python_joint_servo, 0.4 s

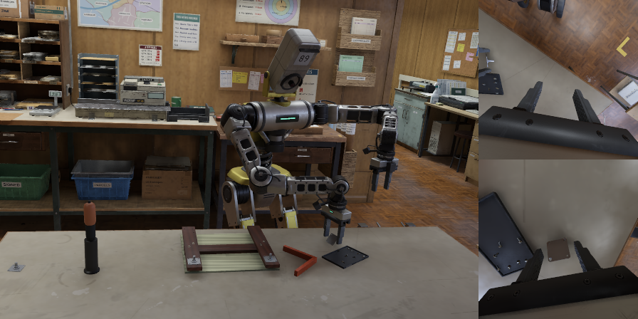R joints 49 5 -64 73 44 -95 147, 449 6 784, 0 0 -100, -100 0 0, 61. L joints 96 59 -103 109 -89 82 -130, 422 260 943, 0 -1 -100, 0 100 -1, 60. Torso joints 421. Base. Camera 1575 -1142 1515, -81 51 -28, 51 85 6
right.servo_j([0.851, 0.081, -1.121, 1.281, 0.774, -1.652, 2.569])
right.gripper.move(0.061)
left.servo_j([1.684, 1.022, -1.789, 1.896, -1.553, 1.434, -2.273])
left.gripper.move(0.060)
torso.move(0.421)
base.move(0.000, 0.000, 0.000)

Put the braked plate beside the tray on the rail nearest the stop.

right.servo_j([0.848, 0.081, -1.122, 1.277, 0.772, -1.648, 2.566])
right.gripper.move(0.031)
